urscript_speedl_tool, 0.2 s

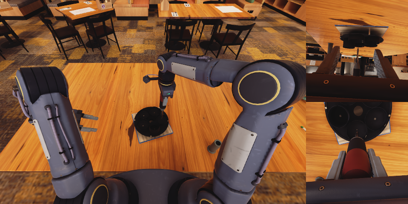R 55 495 422, -1 100 0, -17 0 99, 37. L -307 589 335, 81 57 15, -18 -1 98, 60. Base. Head 0 50. Camera 729, 0 77 64, 100 0 0

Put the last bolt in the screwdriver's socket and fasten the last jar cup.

speedl(in_tool([-0.002, 0.000, 0.010, 0.00, 0.00, 0.00]), a=5) # right
rq_move(254) # right
speedl(in_tool([0.000, 0.000, 0.000, 0.00, 0.00, 0.00]), a=5) # left
rq_move(117) # left
set_base([0.000, 0.000, 0.00])
set_head([0.00, 0.00])
